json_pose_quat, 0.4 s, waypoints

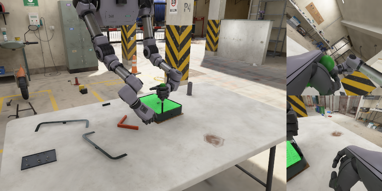R 510 -82 91, -40 32 -86, 83 52 -19, 1, tips 15 35 109, 22 58 110, 5 44 74, -11 40 66, -27 38 60. L 440 5 228, -22 -98 4, -98 21 -3, 0, tips 13 -25 123, 19 -31 116, 5 -44 77, -11 -39 75, -27 -36 72. Base. Camera 1356 -683 641, -77 52 -37, 56 83 -1
{"right": {"position": [0.510, -0.082, 0.091], "rotation": [0.262, -0.490, -0.831, -0.040], "gripper": 0.001, "thumb": [0.015, 0.035, 0.109], "index": [0.022, 0.058, 0.110], "middle": [0.005, 0.044, 0.074], "ring": [-0.011, 0.040, 0.066], "little": [-0.027, 0.038, 0.060]}, "left": {"position": [0.440, 0.005, 0.228], "rotation": [0.556, 0.427, -0.546, 0.458], "gripper": 0.000, "thumb": [0.013, -0.025, 0.123], "index": [0.019, -0.031, 0.116], "middle": [0.005, -0.044, 0.077], "ring": [-0.011, -0.039, 0.075], "little": [-0.027, -0.036, 0.072]}, "base": [0.000, 0.000, 0.000]}

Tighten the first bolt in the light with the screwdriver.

{"right": {"position": [0.510, -0.081, 0.093], "little": [-0.027, 0.037, 0.059]}, "left": {"position": [0.439, 0.005, 0.230], "rotation": [0.556, 0.426, -0.546, 0.459], "thumb": [0.018, -0.041, 0.119], "index": [0.018, -0.014, 0.101], "middle": [0.005, -0.043, 0.073], "ring": [-0.011, -0.040, 0.066], "little": [-0.028, -0.038, 0.059]}}
